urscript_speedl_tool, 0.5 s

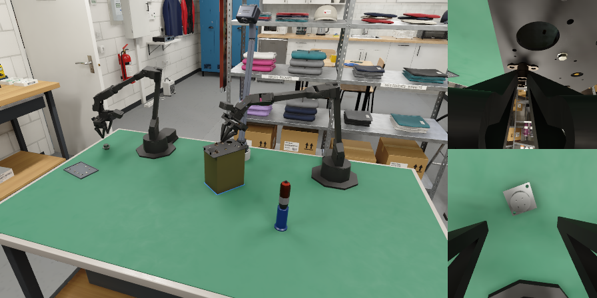R -644 656 1467, -1 100 1, 4 -1 100, 62. L -4 540 1159, -57 73 -37, 55 1 -84, 7. Camera 1507, 0 45 89, 100 0 0

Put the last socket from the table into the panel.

speedl(in_tool([0.000, 0.000, 0.000, 0.00, 0.00, 0.00]), a=5) # right
rq_move(17) # right
speedl(in_tool([0.003, 0.000, 0.003, 0.00, -0.01, 0.00]), a=5) # left
rq_move(248) # left
